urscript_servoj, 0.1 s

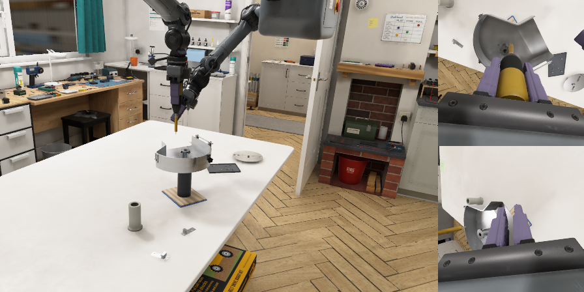R joints 72 39 -124 85 -6 12 -64, 497 -117 256, 18 66 -73, 41 -72 -56, 13. L joints 89 15 -109 103 -71 -5 13, 399 33 375, 0 -1 -100, 27 -96 1, 36. Torso joints 691. Base. Camera -260 1127 652, 38 -86 -33, -91 -42 6
servoj([1.2652, 0.6890, -2.1593, 1.4898, -0.1123, 0.2016, -1.1175]) # right
rq_move(219) # right
servoj([1.5451, 0.2555, -1.9037, 1.7987, -1.2395, -0.0932, 0.2320]) # left
rq_move(157) # left
set_torso([0.691])
set_base([0.000, 0.000, 0.0000])

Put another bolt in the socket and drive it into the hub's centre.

servoj([1.3195, 0.7103, -2.1383, 1.5527, -0.3312, 0.0924, -0.8584]) # right
servoj([1.5036, 0.2505, -1.9195, 1.8643, -1.2352, -0.1570, 0.2968]) # left
rq_move(181) # left
set_base([0.000, 0.000, 0.0002])
